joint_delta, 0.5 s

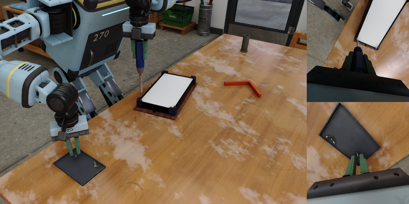R joints 106 84 -97 107 -97 71 58, 407 -490 27, 0 0 -100, -56 -83 0, 12. L joints 131 -8 -86 83 102 -93 24, 407 -133 245, 0 -1 -100, 92 38 0, 30. Torso joints 384. Base. Camera 1008 -854 645, -50 67 -55, 80 60 0

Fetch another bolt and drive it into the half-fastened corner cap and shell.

R483489493487493478496500 L501499501498501499499470 B500500500
